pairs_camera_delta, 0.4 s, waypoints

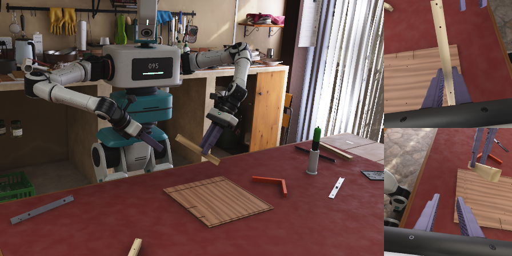R -135 67 1563, 61 51 61, 56 27 -79, 38. L 43 85 1590, -51 86 -6, -55 -27 79, 18. Base. Camera 702, 5 -95 -29

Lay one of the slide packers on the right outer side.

R: position x=-32 y=+15 z=-3 rotation rx=-6.8 ry=-3.8 rz=+9.6 | L: position x=+9 y=+36 z=+2 rotation rx=+9.3 ry=+4.7 rz=-13.6 grip=-18
